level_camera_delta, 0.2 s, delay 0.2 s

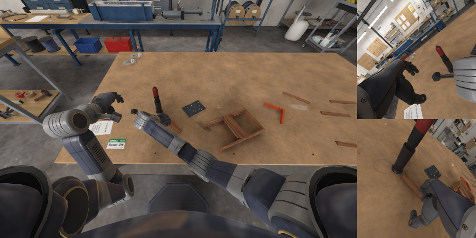R -99 628 388, 0 100 0, 56 0 83, 33, tips 15 14 109, 15 79 110, 6 44 74, -10 40 66, -21 39 60. L -269 413 343, 0 94 34, 0 34 -94, 65, tips 15 -7 125, 24 -87 126, 6 -87 125, -10 -40 66, -21 -39 60. Base. Head 0 55. Camera 668, 0 82 57, 100 0 0

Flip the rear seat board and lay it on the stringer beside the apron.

R528499525500514500499t500500500i500500500m500500500r500500501l500500500 L500500500500500500501t500500500r500500500l500500500 B500500500
